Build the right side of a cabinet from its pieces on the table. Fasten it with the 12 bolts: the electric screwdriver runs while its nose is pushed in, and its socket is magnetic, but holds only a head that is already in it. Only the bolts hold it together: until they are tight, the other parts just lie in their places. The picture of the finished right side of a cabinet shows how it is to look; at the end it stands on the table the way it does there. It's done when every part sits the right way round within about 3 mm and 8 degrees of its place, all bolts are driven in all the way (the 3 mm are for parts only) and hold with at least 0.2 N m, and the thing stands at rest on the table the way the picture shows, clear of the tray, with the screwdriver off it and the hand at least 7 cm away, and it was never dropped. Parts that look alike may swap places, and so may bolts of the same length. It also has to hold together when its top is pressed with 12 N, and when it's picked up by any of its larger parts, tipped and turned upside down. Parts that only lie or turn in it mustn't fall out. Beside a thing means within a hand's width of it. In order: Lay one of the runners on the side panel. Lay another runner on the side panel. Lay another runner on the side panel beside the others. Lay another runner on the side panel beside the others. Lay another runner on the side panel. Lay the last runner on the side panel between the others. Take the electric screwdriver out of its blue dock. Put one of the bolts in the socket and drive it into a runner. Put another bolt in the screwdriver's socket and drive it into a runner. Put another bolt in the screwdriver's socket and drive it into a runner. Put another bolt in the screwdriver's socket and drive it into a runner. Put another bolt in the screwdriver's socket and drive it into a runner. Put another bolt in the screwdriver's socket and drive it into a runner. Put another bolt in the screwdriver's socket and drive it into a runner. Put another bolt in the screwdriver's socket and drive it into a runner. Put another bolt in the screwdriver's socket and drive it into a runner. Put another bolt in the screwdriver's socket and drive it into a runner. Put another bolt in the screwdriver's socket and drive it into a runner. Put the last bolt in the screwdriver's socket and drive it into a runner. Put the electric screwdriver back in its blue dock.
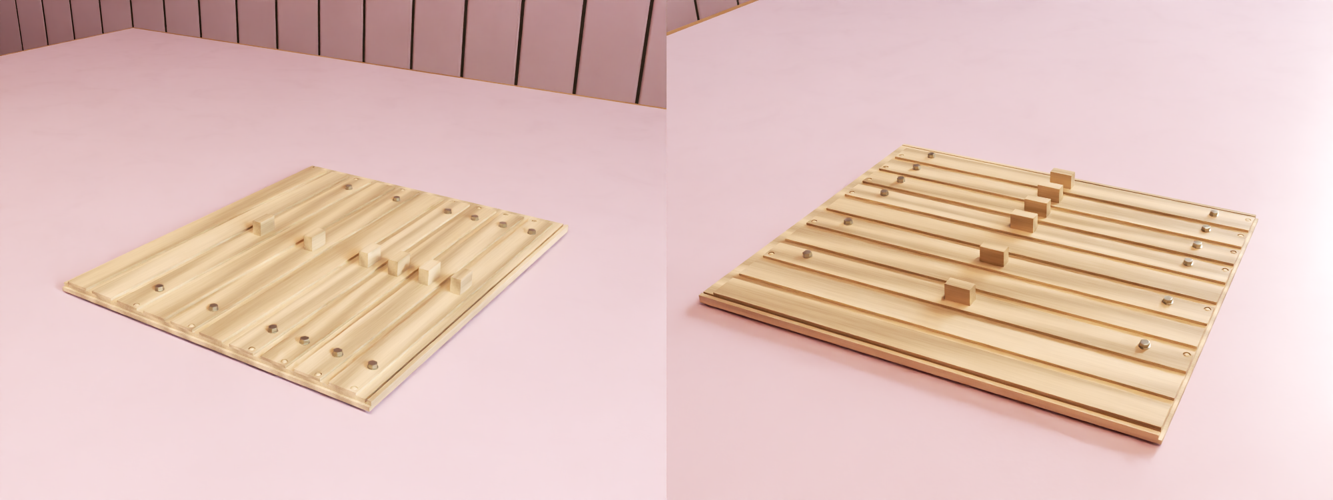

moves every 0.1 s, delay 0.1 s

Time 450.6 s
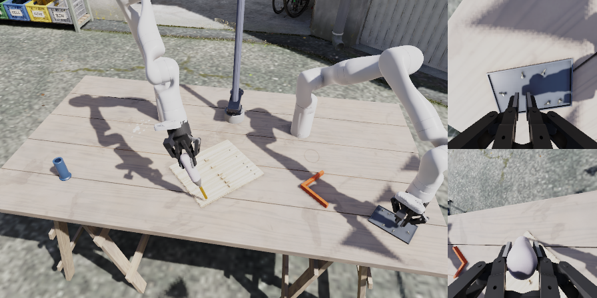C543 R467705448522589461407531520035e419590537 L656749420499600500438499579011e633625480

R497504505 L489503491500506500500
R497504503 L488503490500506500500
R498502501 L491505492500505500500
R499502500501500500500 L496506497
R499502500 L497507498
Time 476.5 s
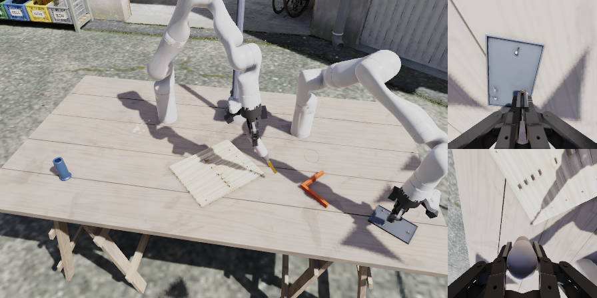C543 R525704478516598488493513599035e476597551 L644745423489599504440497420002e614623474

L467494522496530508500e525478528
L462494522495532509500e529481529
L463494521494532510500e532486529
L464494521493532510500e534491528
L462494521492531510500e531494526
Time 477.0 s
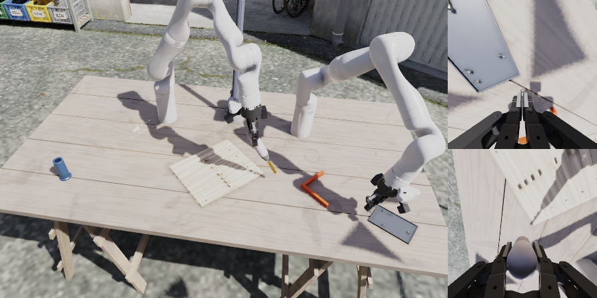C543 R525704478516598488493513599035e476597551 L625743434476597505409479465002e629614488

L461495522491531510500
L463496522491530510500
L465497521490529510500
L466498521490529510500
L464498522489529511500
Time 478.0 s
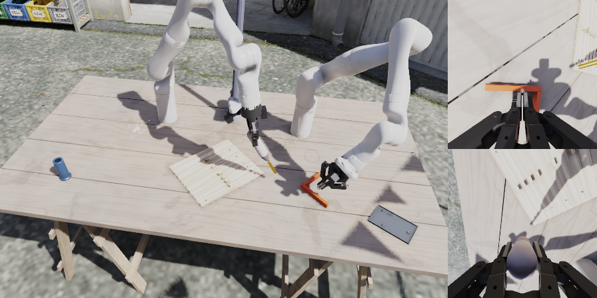C543 R525704478516598488493513599035e476597551 L586740457450586508446461575002e648616501

L463501523483528512500e528522504
L463504522482527512500
L464508520482525511500
L467512518483522510500
L472514516486518508500
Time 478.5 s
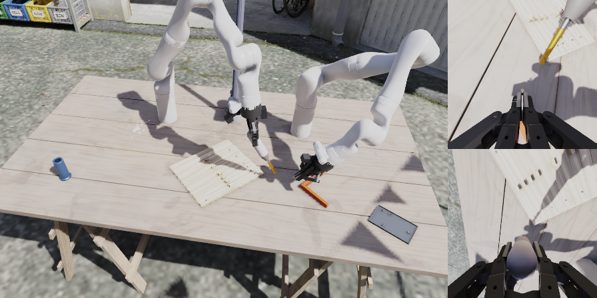C543 R525704478516598488493513599035e476597551 L566742468438578510496484599002e660629500

L477513513489514506500
L482510509492509505500
L489506505496505503500
L495501502
L498499501
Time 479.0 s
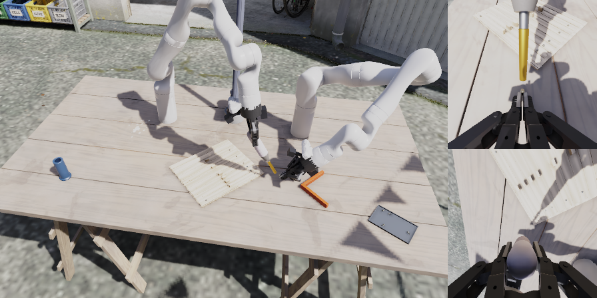C543 R525704478516598488493513599035e476597551 L556747473433573511516500599002e662638495

L500500501500500500500
L500500500
hold
hold
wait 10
L497500501
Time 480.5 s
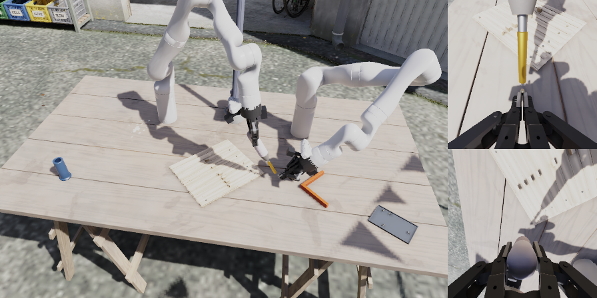C543 R525704478516598488493513599035e476597551 L556747473433573511516500599002e662638495

L494499501
L493499501
L494499500
L496497500
L499495500
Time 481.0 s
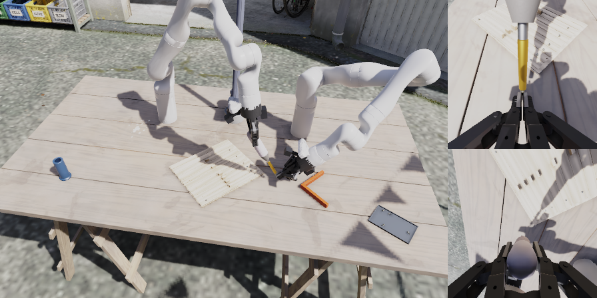C543 R525704478516598488493513599035e476597551 L553746474433573511517500599002e660637493

hold
L501496500
L500496500
hold
L499498501
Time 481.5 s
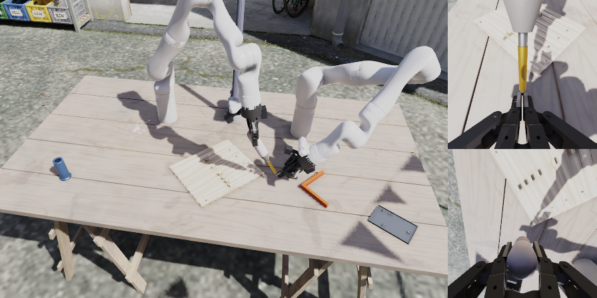C543 R525703478516598488493513599035e475597551 L554745474433574511516500599002e660635495

hold
hold
L499499500
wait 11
L500500500
L500501500
L500502500
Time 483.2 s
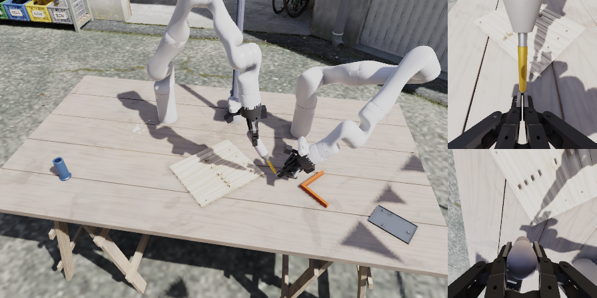C543 R525703478516598488493513599035e475597551 L554744474433574511516500599002e660635494

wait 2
L500500500
L500499500
hold
L499498500
L499498501
L499498501
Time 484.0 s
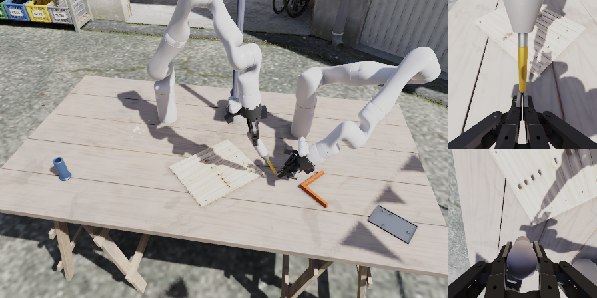C543 R525703478516598488493513599035e475597551 L553745474433574511516500599002e660635494

hold
hold
L499499500
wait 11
R501500500498497500500
R501500500495493500500
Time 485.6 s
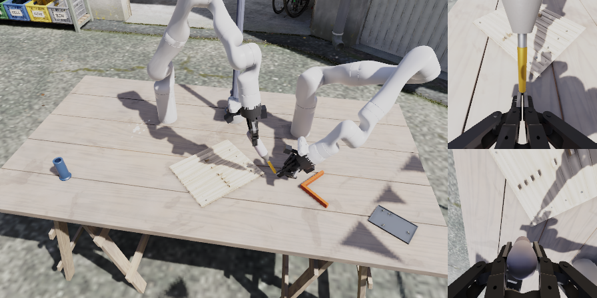C543 R525703478516598488492514599035e475597551 L553744474433574511516500599002e660635494

R501500500491485501500 L499499500
R501499500487478502500
R501499500485473502500
R501500500483470502500
R500500499483469502500
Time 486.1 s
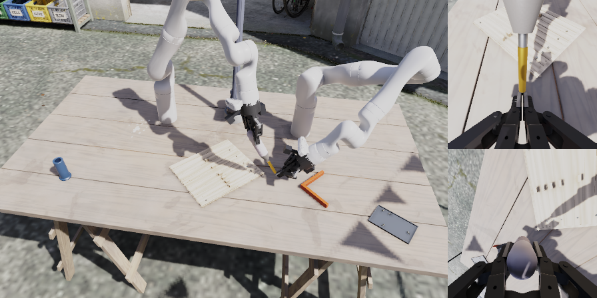C543 R526703478520594472453535581035e468592557 L553744474433574511516500599002e660635494

R500499499483469502500e472489499
R500499499484469502500e467490490
R500499500483469502500e466492486
R500498501482469502500e466494485
R501498501483470502500e469497482
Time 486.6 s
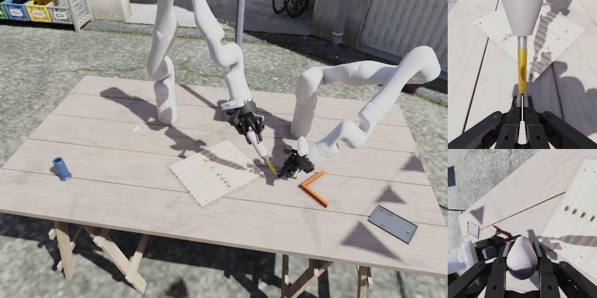C543 R526703478536584458418550529035e453587554 L553744474433574511517500599002e660635494

R501498500491482501500
R501498500499497500500
R502498501502504499500
hold
hold
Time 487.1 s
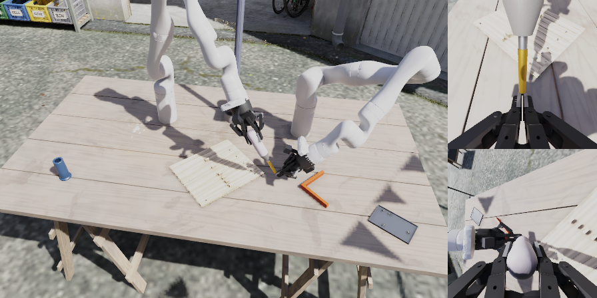C543 R526703478540581458415550516035e449587552 L553744474433573511517500599002e660635494

hold
hold
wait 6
L499499500
L498498500
R500499501497494499500 L498497500
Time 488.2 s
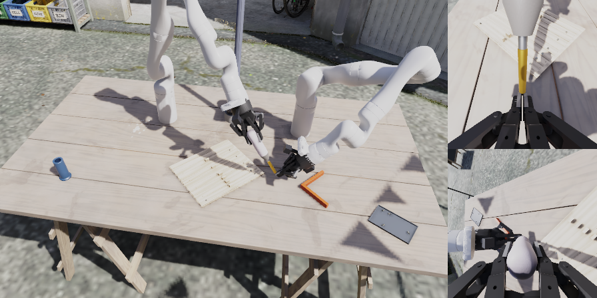C543 R526702478540581458415550516035e449587552 L553744474433573511516500599002e660635495

R501500501494488500500
R501501501494489500500
L499500501500500500508
hold
R501500500
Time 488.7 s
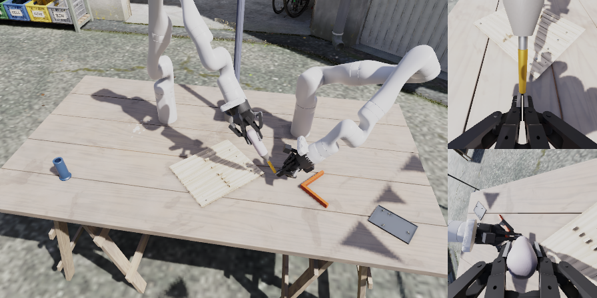C543 R526703478544579458413550502035e446587550 L553744474433574511516500599015e659634494

hold
hold
L502501499
L505501499
L509502498
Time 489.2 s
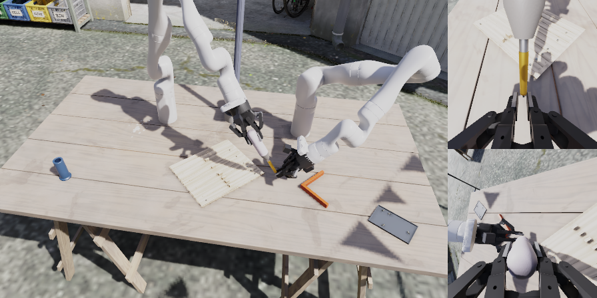C543 R526703478545579457413550502035e446587550 L553744474433574511516500599014e660635495

L513503498
L512503498
L508502498
L503501499
hold
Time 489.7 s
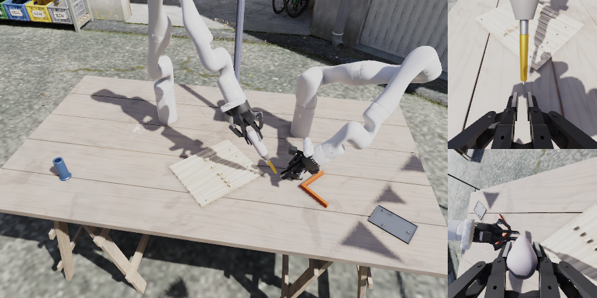C543 R526703478545579458413550502035e446587549 L558745473433573511516500599014e663637497

hold
L500500500
hold
hold
hold
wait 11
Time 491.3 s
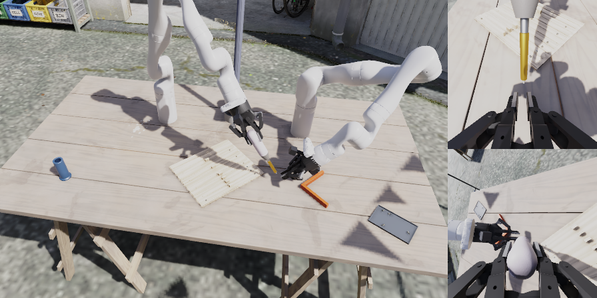C543 R526703478545579458413550502035e446587549 L558745473433574511516500599014e663636497

hold
hold
hold
hold
hold
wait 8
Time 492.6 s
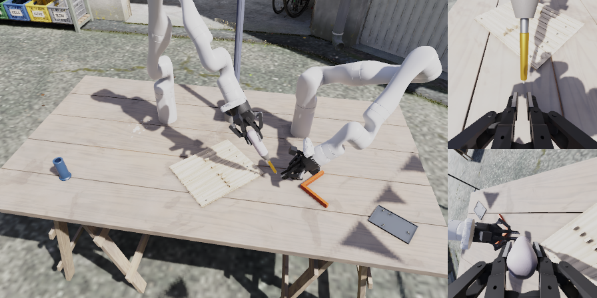C543 R526703478545579458413550502035e446587549 L558745473433574511516500599014e663636497

hold
hold
hold
hold
hold
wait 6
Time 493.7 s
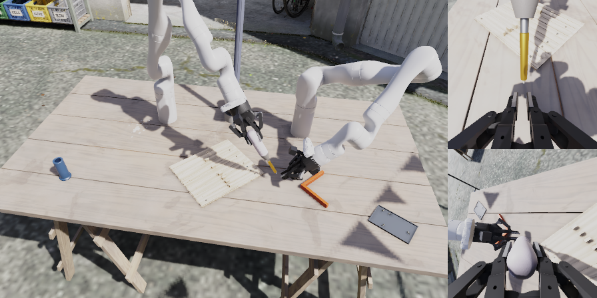C543 R526703478545579458413550502035e446587549 L558745473433574511516500599014e663636497

hold
hold
hold
hold
hold
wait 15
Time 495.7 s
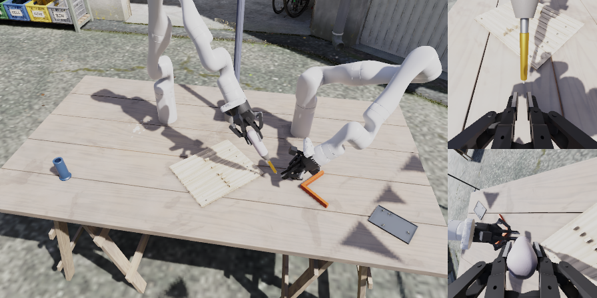C543 R526703478545579458413550502035e446587549 L558745473433574511516500599014e663636497

hold
hold
hold
hold
hold
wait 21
